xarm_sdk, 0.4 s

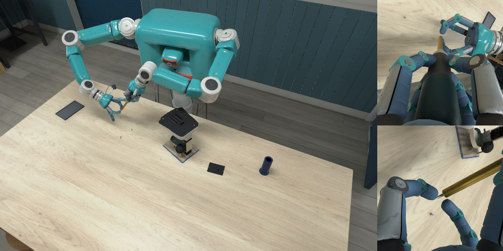R 377 -224 120, 0 82 -57, 98 12 17, 12, tips 0 -13 111, 91 0 113, 0 12 111, -92 0 113. L 373 -145 239, 3 -56 -83, 79 -49 36, 22, tips 0 17 123, 16 0 123, 0 -19 122, -18 0 122. Base. Camera 1212 430 1079, -64 -21 -74, -29 96 -1
right.set_servo_cartesian([376.7, -224.1, 120.0, 163.5, -53.2, 110.1])
right.set_gripper_position(78)
right.move_thumb(0.0, -13.0, 111.1)
right.move_index(90.9, 0.0, 113.2)
right.move_middle(0.0, 11.9, 111.0)
right.move_ring(-91.5, 0.0, 112.7)
left.set_servo_cartesian([373.1, -145.4, 239.4, 156.3, 25.3, 47.3])
left.set_gripper_position(151)
left.move_thumb(0.0, 16.9, 122.7)
left.move_index(15.9, 0.0, 122.8)
left.move_middle(0.0, -18.9, 122.1)
left.move_ring(-17.9, 0.0, 121.9)
base.move(0.0, 0.0, 0.0)

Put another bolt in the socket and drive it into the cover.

right.set_servo_cartesian([376.0, -237.0, 128.6, 162.9, -52.2, 111.1])
right.move_thumb(0.0, -13.0, 111.2)
right.move_index(96.6, 0.0, 108.8)
right.move_middle(0.0, 12.1, 111.3)
right.move_ring(-97.6, 0.0, 107.5)
left.set_servo_cartesian([373.3, -136.9, 251.2, 156.3, 25.2, 47.3])
left.set_gripper_position(51)
left.move_thumb(1.0, -6.0, 108.7)
left.move_index(-16.0, -4.0, 98.8)
left.move_middle(3.0, 14.1, 98.1)
left.move_ring(10.0, -4.0, 104.0)
base.move(0.2, 0.0, 0.0)
